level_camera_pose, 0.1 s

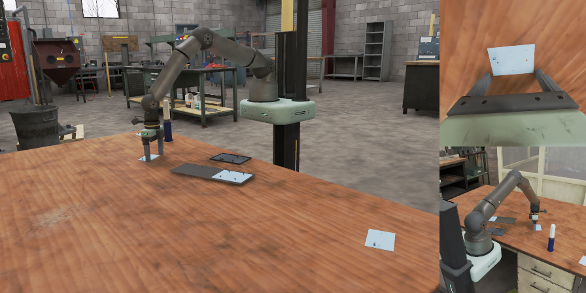R -294 435 1508, 0 100 0, 34 0 94, 99. Base. Camera 1209, -1 26 97, 100 3 0
R427609627500600500534500594099 B500500500

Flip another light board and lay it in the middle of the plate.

R427610627
